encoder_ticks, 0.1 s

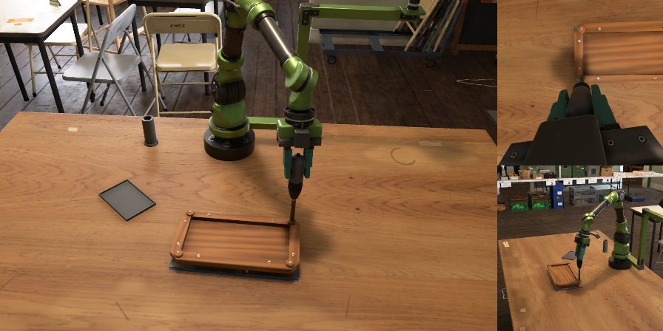R joints -27 11 4 102 -25 64 10, 382 197 207, 23 3 -97, 12 -99 0, 35. Camera 1166 121 830, -79 -4 -61, -6 100 1
1744,2175,2090,3208,1765,2779,2157,35

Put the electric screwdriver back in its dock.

1744,2179,2090,3209,1766,2781,2156,25
